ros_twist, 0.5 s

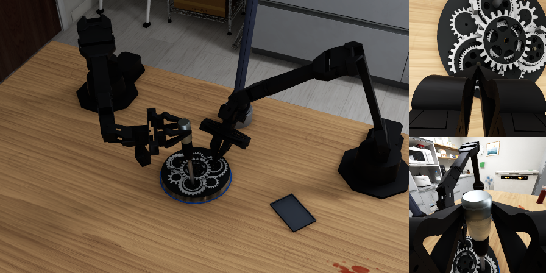R 346 -11 238, -52 85 -4, 85 52 2, 34. L 244 29 43, 37 -15 -92, -4 -99 15, 0. Camera 1323 502 1231, -66 -31 -68, -41 91 -1

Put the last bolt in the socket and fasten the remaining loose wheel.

right_twist: {linear: {x: -0.011, y: 0.015, z: 0.001}, angular: {x: -0.03, y: -0.06, z: 0.01}}
right_gripper: {position: 0.024}
left_twist: {linear: {x: 0.000, y: -0.001, z: 0.000}, angular: {x: 0.00, y: 0.00, z: 0.00}}
left_gripper: {position: 0.000}
